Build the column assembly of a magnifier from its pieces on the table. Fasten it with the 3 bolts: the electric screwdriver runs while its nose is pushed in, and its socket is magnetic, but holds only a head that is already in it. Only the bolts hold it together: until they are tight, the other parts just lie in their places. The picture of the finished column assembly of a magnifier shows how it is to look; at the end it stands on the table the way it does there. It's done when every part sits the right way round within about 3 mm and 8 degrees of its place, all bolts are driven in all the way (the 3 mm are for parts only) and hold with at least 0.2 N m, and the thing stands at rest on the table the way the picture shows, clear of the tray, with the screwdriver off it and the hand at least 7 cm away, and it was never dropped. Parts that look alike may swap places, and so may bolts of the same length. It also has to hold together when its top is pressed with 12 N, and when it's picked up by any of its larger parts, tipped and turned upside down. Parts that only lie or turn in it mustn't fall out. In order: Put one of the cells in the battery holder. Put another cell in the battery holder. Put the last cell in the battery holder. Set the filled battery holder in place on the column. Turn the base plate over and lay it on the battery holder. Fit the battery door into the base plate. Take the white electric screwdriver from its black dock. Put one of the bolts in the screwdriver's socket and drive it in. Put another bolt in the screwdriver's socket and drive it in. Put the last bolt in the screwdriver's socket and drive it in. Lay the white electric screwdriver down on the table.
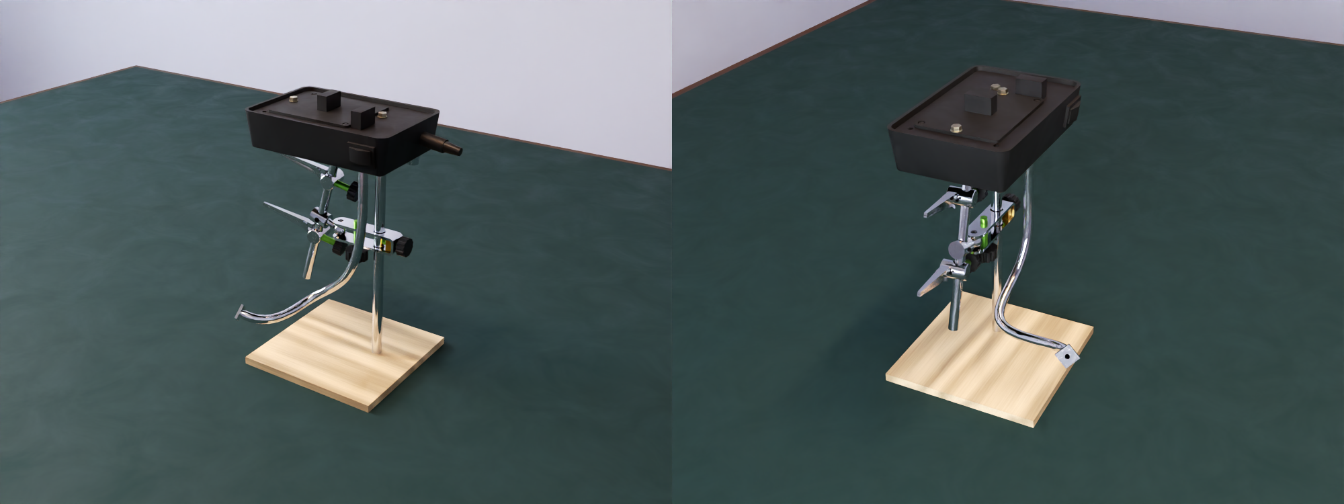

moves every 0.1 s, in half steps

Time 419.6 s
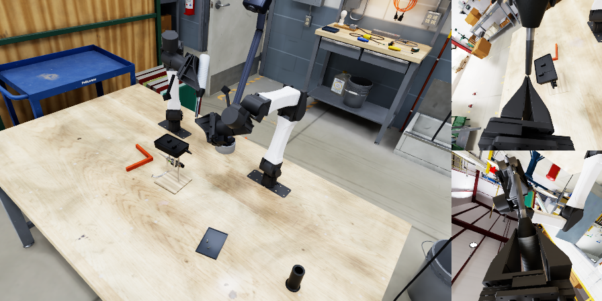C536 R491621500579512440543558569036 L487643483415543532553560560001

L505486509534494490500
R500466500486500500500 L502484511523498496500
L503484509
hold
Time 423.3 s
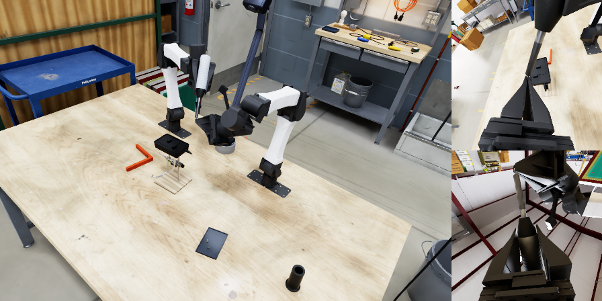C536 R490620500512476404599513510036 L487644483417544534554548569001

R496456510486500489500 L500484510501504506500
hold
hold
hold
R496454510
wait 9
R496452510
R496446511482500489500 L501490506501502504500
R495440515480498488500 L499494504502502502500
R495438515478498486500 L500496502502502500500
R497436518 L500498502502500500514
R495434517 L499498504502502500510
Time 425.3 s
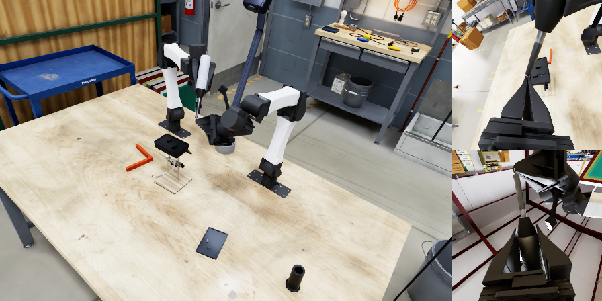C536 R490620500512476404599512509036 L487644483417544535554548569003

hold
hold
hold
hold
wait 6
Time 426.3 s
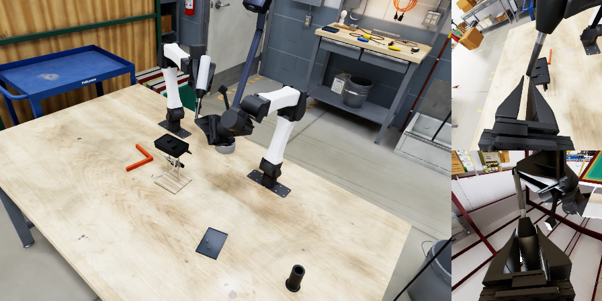C536 R490620500512477404599513509036 L487644483417544535555547569011

hold
R492424523 L507496497
R489418529480496488500 L516496491498502502500
R479418527484496489500 L524500482489504502500
R472420523488498490500 L525510474481508503500
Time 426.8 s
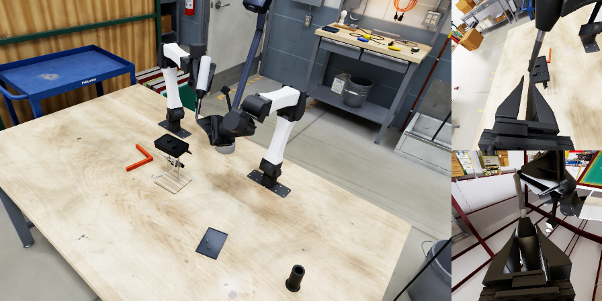C536 R490621500514481403598514511036 L490644482418545535555550567011

R458428517492498490500 L521526473469514503500
R449440513497498491500 L517544473457520501500
R445458513504498490500 L508558475447526501500
R449470511508498491500 L503568474441532500500
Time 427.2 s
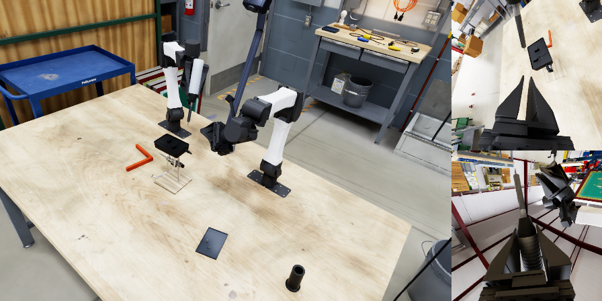C536 R482626500515498401598515514036 L493652477421553532562566543011

R451474516510498490500 L503574472441534500500
R452472520510500488500 L508576469441538498500
R453470524509502485500 L509576469443540498500
R459470525507502485500 L510576467446542497500
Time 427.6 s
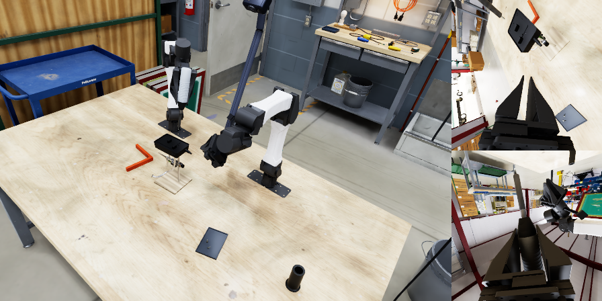C536 R472637503515523404598509517036 L494666471429565527567574498011

R468470521503502484500 L511574463448544495500
R478468512498502486500 L513572460450546495500
R486466502492500488500 L514570458450548493500
R491464492486500489500 L516568458452550494500
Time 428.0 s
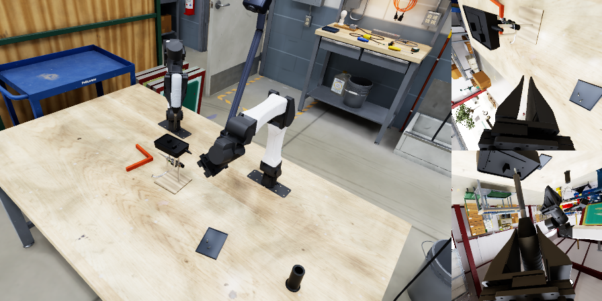C536 R467645508515540410599500516036 L497681464439576522562563453011

R501452484 L516564458455552492500
R508444479472500495500 L516562454457554492504
L515560452459556493500
R505436481 L515556452461556491500
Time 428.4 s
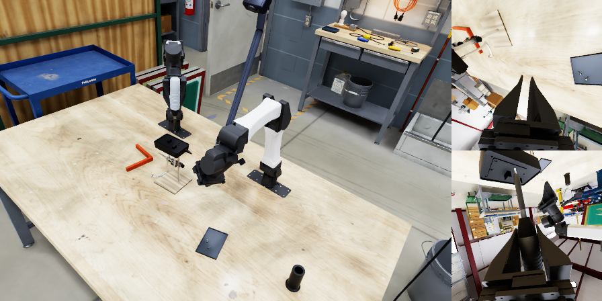C536 R467647508515541410599498516036 L501693455451585519541541419015

L515554450463558489497
L515552448465560490500
L513548448467560490500
L511544451470562489500
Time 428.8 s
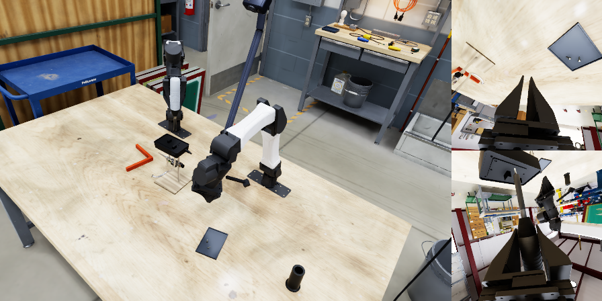C536 R467647508516541410599498516036 L504703445464592514506517402012

L506542452472562487500
L506542452474562487500
L504540452478562486504
L502536454478564486500
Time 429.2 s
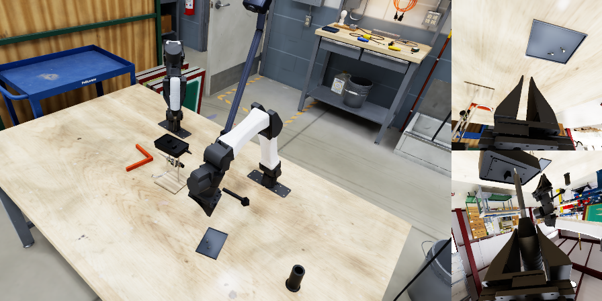C536 R467647508516541410599498516036 L506711436478597510464501407016

L499534457482564485497
L497532461485566483500
L496538465487564483500
L497540471491558484500
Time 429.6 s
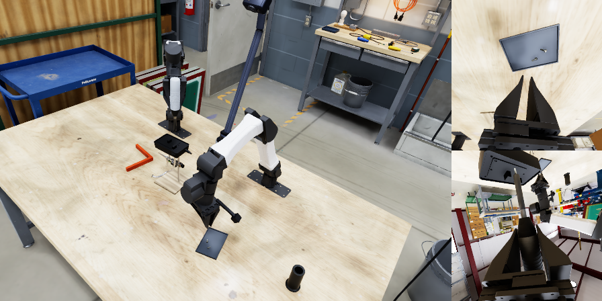C536 R467647508516541410599498516036 L506717428492600505428498431013

L498536479494548487500
L498534486496536489500
L499526494497522493500
L500520498499510496500
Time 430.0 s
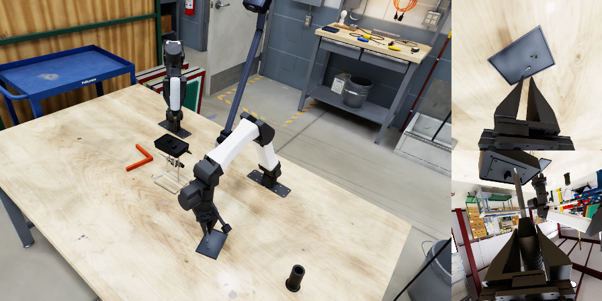C536 R467647508516541410599498516036 L506723425500600502413501452013

hold
L500508500500502498500
hold
hold
hold
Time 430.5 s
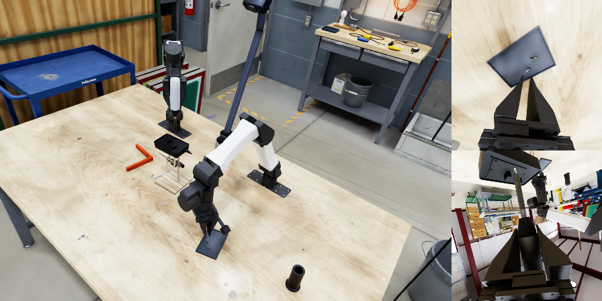C536 R467647508516541410599498516036 L506724425500600502412501453013

hold
hold
hold
hold
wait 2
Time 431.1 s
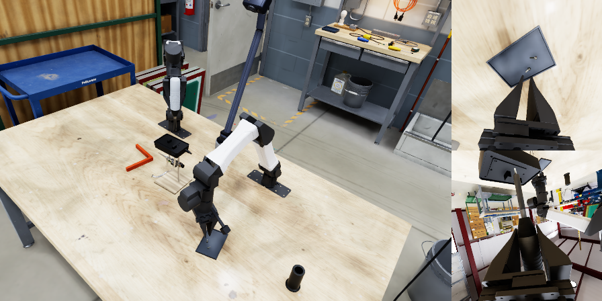C536 R467647508516541410599498516036 L506724425500600502412501453013

hold
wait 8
R503432480472500495500
R505428474470500495500
R508424465
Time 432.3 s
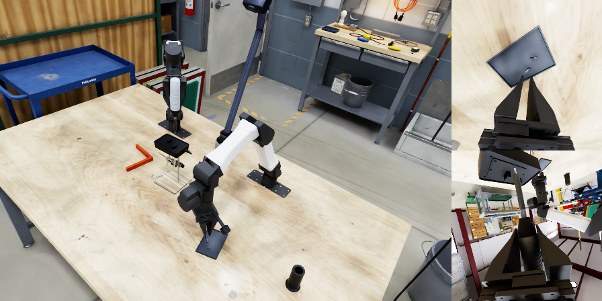C536 R467648507516541410599498516036 L506724425500600502412501453013

R510422453468500494500
R512422445
R514426442468500494500
R516432444
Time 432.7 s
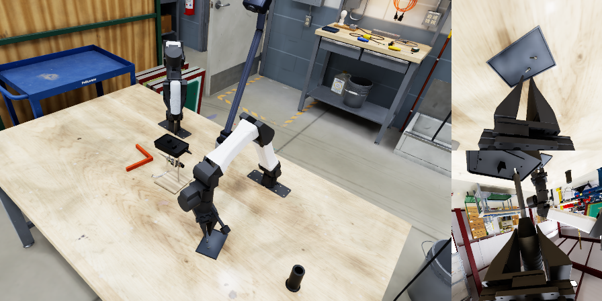C536 R469648500516540410599498516036 L506724425500600502412501453013

R514442454470500495500
R512446466
R511442473
R508438479
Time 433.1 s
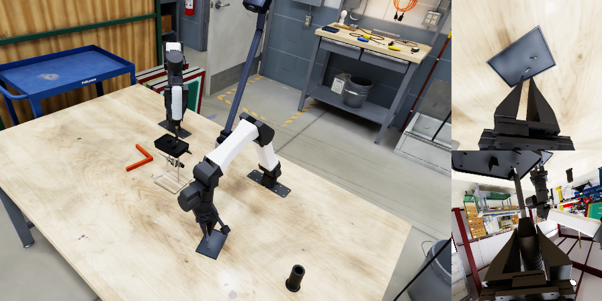C536 R471650495516539409599498516036 L506724425500600502412501453013

R505436481
hold
hold
hold
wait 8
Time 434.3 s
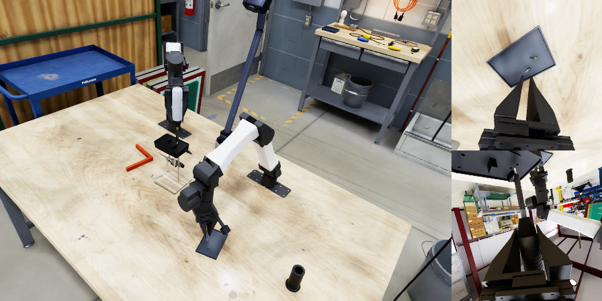C536 R471651495516539409599498516036 L506724425500600502412501453013

hold
hold
hold
hold
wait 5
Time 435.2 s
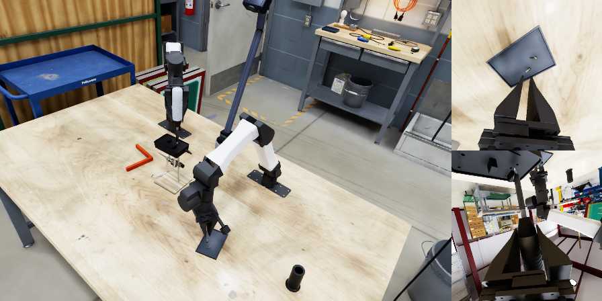C536 R471651495516539409599498516036 L506724425500600502412501453013

hold
hold
hold
hold
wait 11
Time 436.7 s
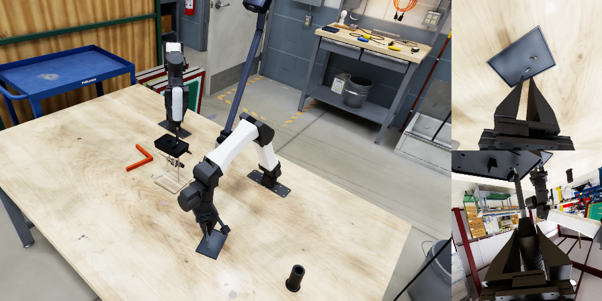C536 R471651495516539409599498516036 L506724425500600502412501453013

hold
hold
hold
hold
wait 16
